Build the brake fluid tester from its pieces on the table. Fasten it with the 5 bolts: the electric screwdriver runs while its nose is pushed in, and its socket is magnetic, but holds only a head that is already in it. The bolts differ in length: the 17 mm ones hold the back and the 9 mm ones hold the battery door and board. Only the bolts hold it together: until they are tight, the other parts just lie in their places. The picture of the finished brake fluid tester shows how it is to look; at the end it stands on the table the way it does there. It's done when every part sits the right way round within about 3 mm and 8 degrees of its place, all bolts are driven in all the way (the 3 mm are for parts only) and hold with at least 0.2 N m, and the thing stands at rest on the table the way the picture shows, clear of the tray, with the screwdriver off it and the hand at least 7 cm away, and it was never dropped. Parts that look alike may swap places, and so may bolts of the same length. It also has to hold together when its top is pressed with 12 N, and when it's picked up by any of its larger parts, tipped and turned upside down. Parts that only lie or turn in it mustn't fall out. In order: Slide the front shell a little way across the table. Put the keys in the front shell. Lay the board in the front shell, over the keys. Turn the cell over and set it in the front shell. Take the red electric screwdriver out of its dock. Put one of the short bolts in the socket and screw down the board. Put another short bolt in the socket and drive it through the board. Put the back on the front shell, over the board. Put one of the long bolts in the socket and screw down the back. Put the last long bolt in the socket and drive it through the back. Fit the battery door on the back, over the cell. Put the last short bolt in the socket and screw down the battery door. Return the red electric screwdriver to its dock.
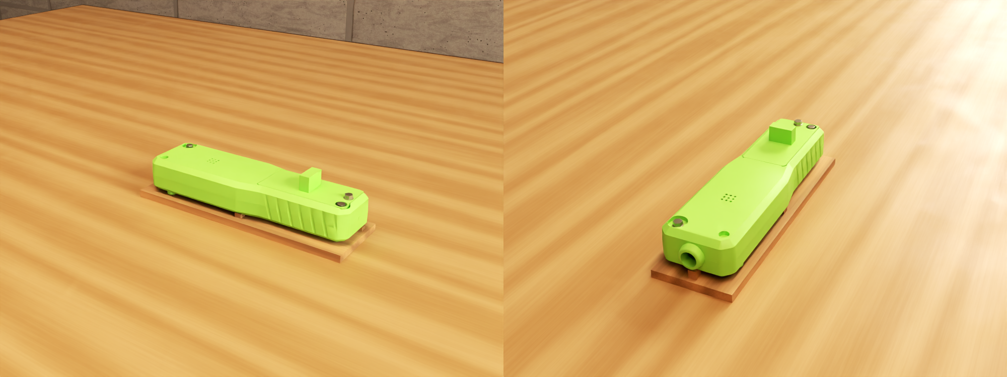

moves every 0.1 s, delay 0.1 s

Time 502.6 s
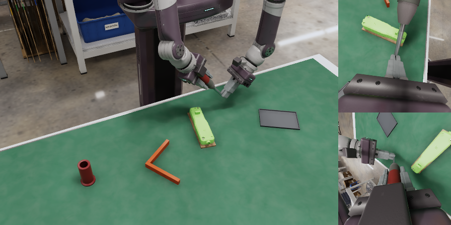C544 R537687485556578530463555425032e492582499 L555711494444578472456500590001e585598519

R500500501508511505500
R499500501
hold
R499499502
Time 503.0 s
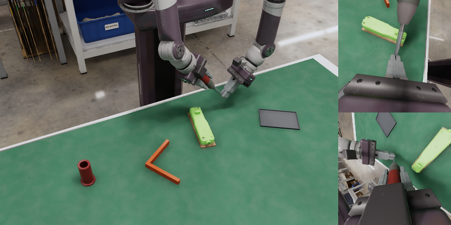C544 R537687484556577530455558432032e492582499 L555711493443578472456500590002e585598519

hold
hold
hold
L500499501499500500514
hold
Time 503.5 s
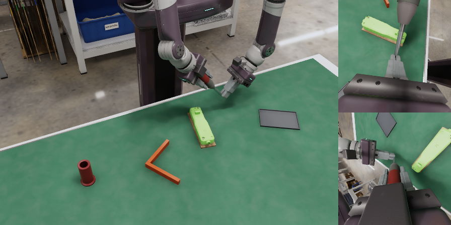C544 R537687485556578530455558432032e492582499 L555711494443578472456500590002e585598519

hold
hold
hold
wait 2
L500498501
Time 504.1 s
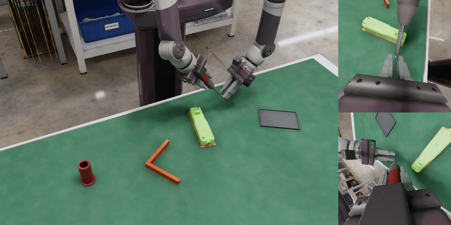C544 R537687485555578530455558432032e492582499 L555711494443577472456501590016e585598519

L501496502
L504493504
L506491505
L506491504
